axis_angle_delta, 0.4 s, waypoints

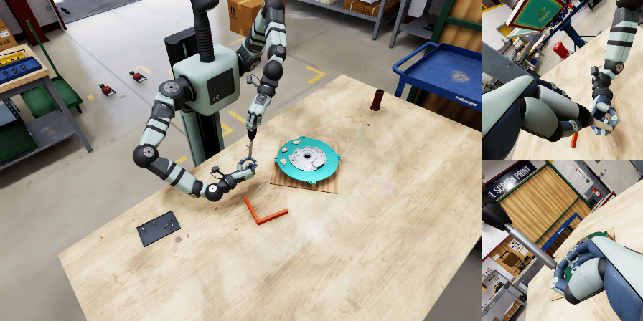R 441 -125 135, -52 84 16, 85 53 0, 0, tips 15 34 90, 16 45 91, 5 38 53, -9 36 47. L 445 -106 291, -2 -21 -98, -41 89 -18, 27, tips 12 -19 104, 19 -59 106, 6 -58 106, -8 -36 47. Base. Camera 1077 -656 983, -55 42 -72, 66 75 -7

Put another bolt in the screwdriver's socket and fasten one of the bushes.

right position: 0.0 0.0 0.0; thumb: 0.1 0.9 -0.4; index: 0.2 -1.1 -0.8; middle: 0.0 0.0 0.0; ring: 0.0 0.0 0.0
left position: 0.5 -0.8 0.2; rotation: 0.37 0.16 -0.91 7.3; gripper: 1.2; thumb: 0.3 -3.0 -1.1; index: -0.2 1.7 -0.6; middle: 0.0 1.3 -0.6; ring: 0.0 0.0 0.0
base: 0.0 0.0 0.0
